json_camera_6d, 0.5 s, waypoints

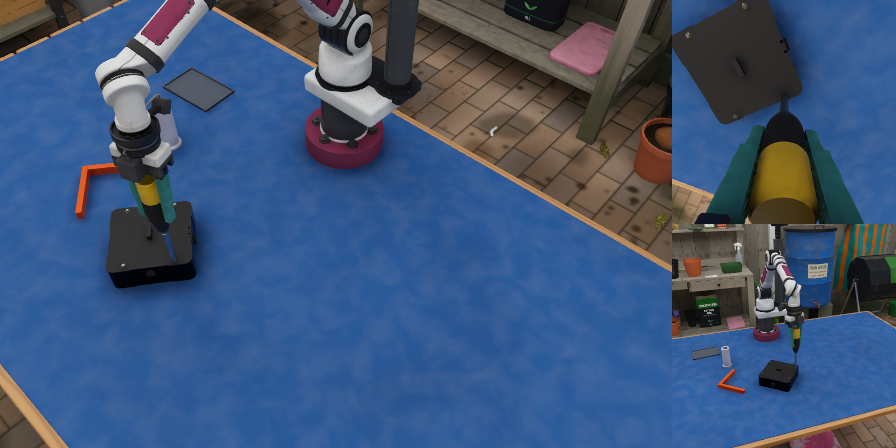R -290 -21 1029, -2 70 72, 94 26 -23, 36. Camera 961, 0 -64 -77
{"arm": {"position": [-0.290, -0.021, 1.029], "rotation": [0.342, -0.671, 0.658, 0.940, 0.256, -0.227], "gripper": 0.036}}

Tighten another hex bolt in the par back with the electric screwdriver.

{"arm": {"position": [-0.291, -0.018, 1.033], "rotation": [0.342, -0.665, 0.664, 0.939, 0.252, -0.232], "gripper": 0.000}}
